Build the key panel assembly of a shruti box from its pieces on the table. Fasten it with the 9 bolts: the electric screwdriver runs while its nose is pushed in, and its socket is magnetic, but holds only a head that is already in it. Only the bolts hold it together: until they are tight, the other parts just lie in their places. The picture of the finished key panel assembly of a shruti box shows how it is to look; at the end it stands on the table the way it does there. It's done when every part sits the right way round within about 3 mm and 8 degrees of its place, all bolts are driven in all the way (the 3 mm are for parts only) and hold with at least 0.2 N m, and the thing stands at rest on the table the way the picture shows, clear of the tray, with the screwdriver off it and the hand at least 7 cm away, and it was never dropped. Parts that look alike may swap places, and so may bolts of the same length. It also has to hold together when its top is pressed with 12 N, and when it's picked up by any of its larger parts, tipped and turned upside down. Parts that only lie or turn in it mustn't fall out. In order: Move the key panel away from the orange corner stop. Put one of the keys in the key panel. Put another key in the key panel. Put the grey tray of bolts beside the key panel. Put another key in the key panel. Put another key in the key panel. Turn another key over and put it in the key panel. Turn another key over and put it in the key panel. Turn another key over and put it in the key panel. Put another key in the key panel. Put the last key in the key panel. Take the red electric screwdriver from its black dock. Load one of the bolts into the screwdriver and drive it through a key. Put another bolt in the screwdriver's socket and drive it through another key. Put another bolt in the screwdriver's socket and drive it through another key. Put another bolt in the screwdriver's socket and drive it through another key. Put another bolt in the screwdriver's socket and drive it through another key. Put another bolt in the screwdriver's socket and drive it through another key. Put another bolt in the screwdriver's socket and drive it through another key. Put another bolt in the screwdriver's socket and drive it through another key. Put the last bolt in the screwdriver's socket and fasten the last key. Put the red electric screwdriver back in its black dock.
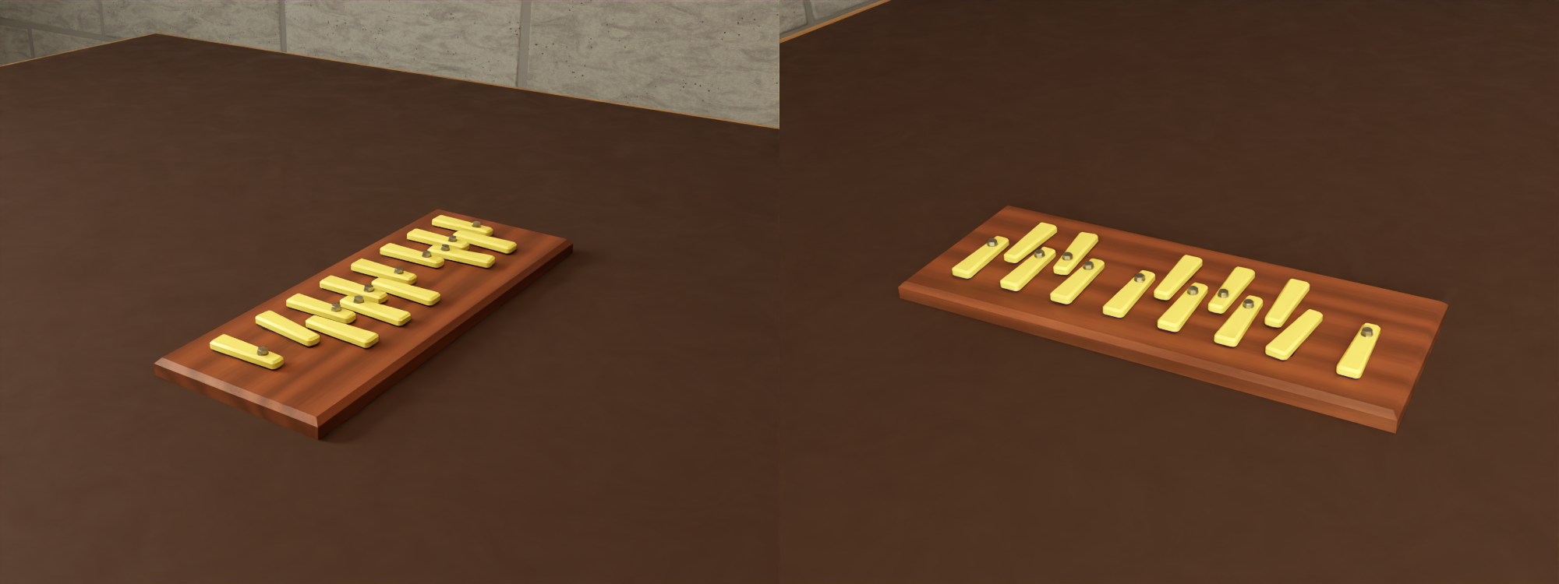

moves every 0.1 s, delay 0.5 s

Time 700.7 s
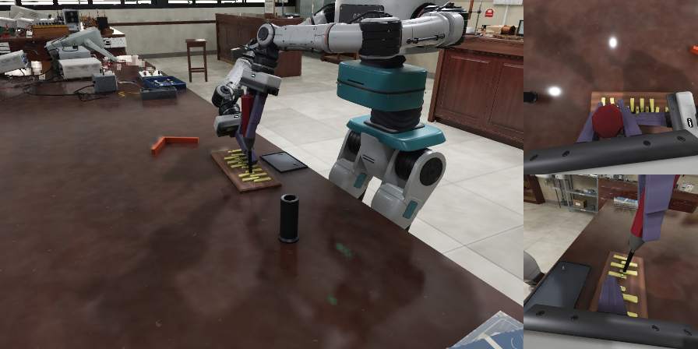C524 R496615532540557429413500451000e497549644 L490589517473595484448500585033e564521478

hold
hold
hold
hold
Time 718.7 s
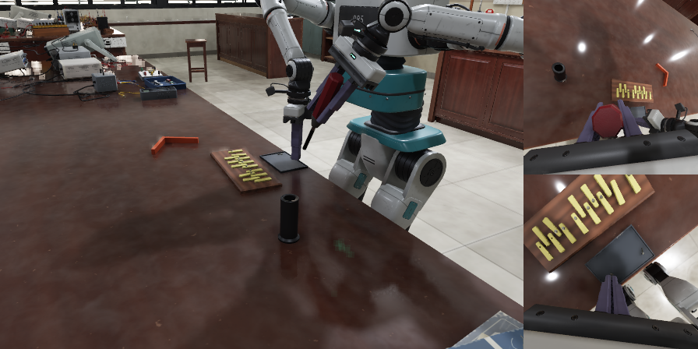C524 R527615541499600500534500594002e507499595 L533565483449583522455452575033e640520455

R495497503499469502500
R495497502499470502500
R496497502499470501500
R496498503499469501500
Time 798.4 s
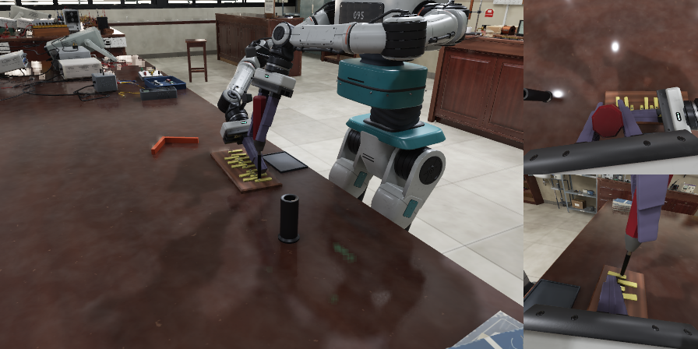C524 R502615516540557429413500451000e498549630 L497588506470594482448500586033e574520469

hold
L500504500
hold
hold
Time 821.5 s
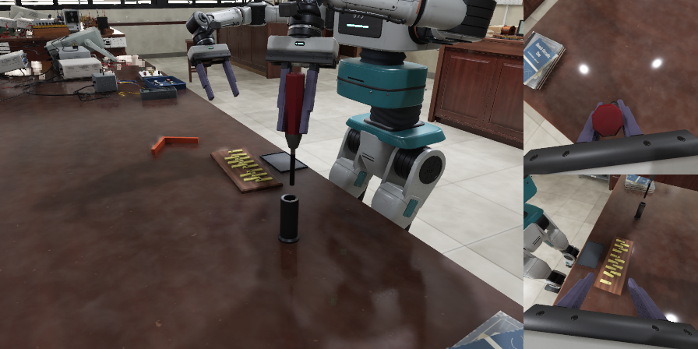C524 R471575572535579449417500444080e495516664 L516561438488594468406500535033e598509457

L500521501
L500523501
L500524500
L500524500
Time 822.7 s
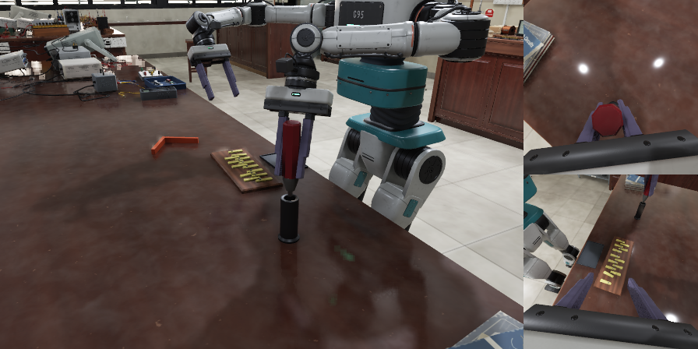C524 R471575572535579449417500444080e495516664 L515586438488594467406500535033e598518456

L500505501
L500504501
hold
hold
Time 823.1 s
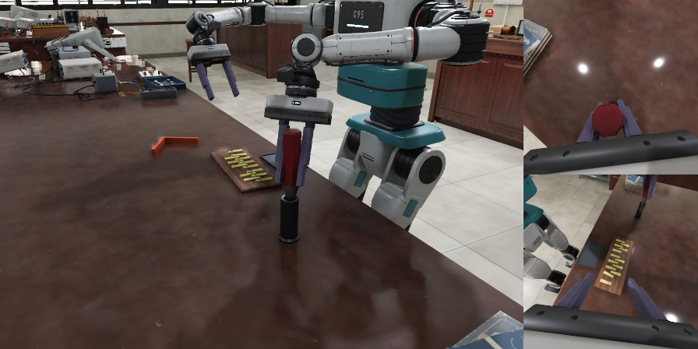C524 R471575572535579449417500444080e495516664 L516589438488594467406500535033e598520456

L501500502
hold
hold
L501501502501500500537
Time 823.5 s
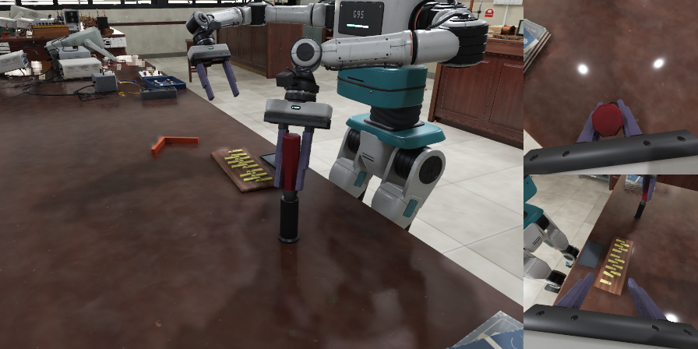C524 R471575572535579449417500444080e495516664 L515591438487593467406500535033e598521457

hold
hold
hold
hold
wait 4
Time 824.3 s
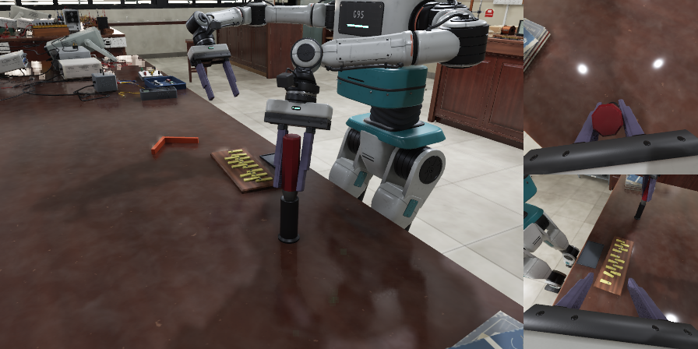C524 R471575572535579449417500444080e495516664 L515591438487593467406499535048e598521457

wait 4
L500499500
L501495502
L501489504
L503481507
L504474509
L504470511e503485499
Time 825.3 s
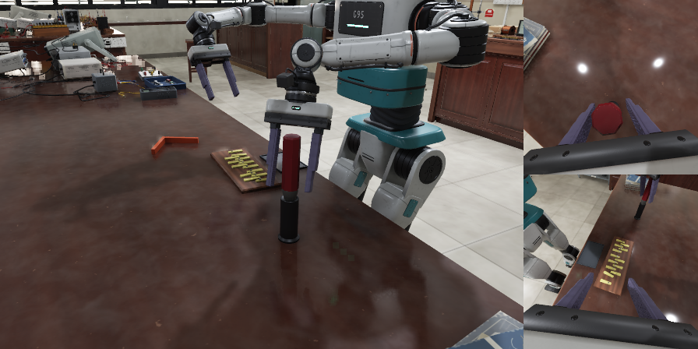C524 R471575572535579449417500444080e495516664 L515591438487594467406500535070e598521457

L505469512
L505469512
L505469511
L504468511
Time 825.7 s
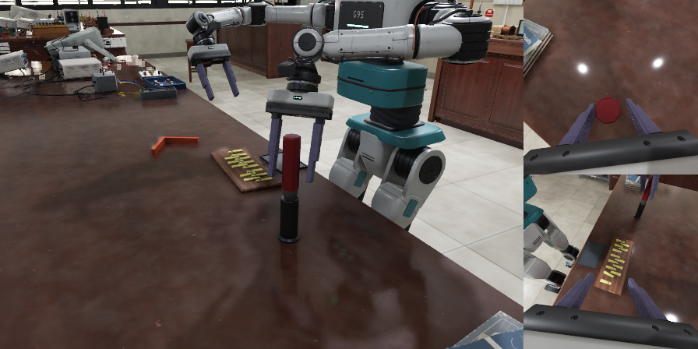C524 R471575572535579449417500444080e495516664 L516585440487594467406499535070e599519456

L504469511
L503470510
L503473508
L502481506
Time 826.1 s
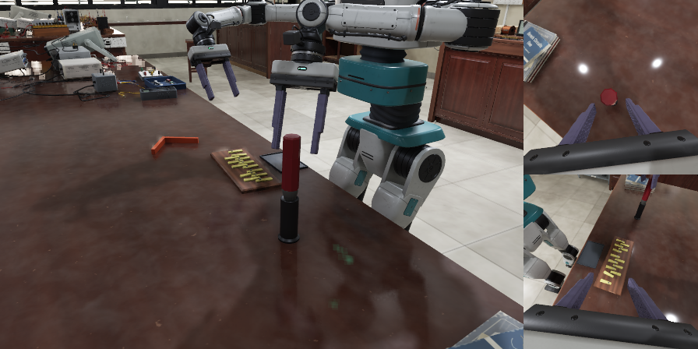C524 R471575572535579449417500444080e495515664 L518572445487594467406499535070e601513456

L501489504
L501496502
hold
hold
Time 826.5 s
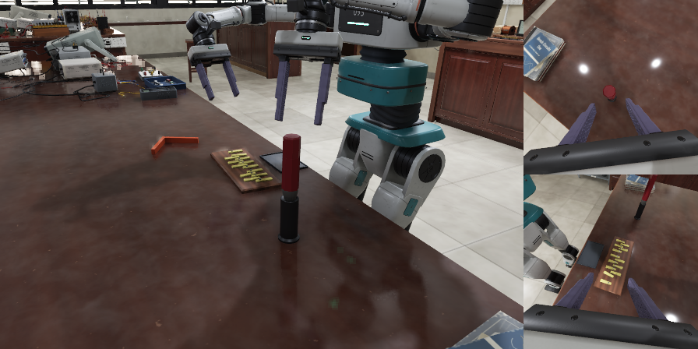C524 R471575572535579449417500444080e495515664 L520558450487594467406499535070e601508456

hold
hold
hold
hold
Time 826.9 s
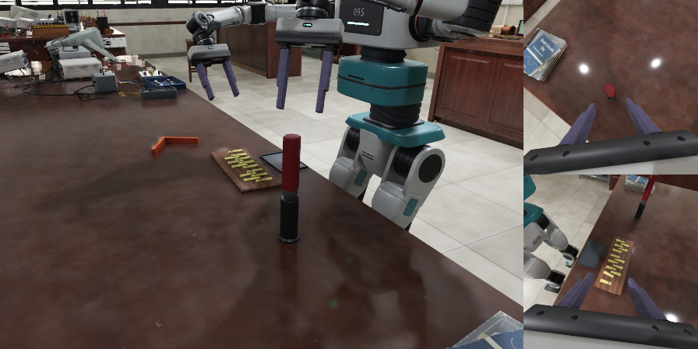C524 R471575572535579449417500444080e495515664 L521554452487594467406500535070e600506456

hold
hold
hold
hold
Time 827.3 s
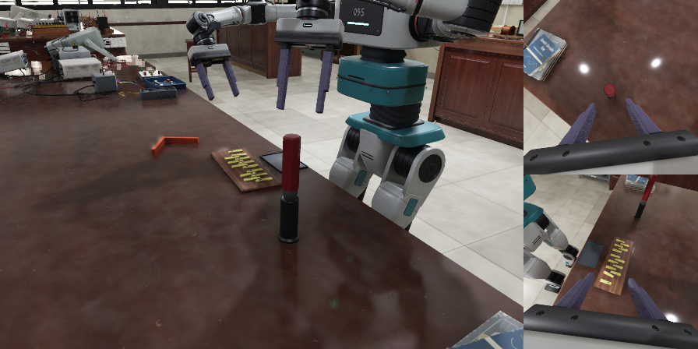C524 R471575572535579449417500444080e495515664 L521554451487594467406500535070e600506456

hold
hold
hold
hold
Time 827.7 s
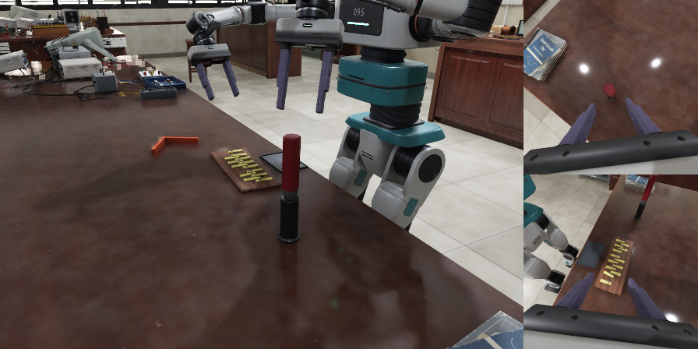C524 R471575572535579449417500444080e495515664 L521554451487594467406500535070e600506456

done
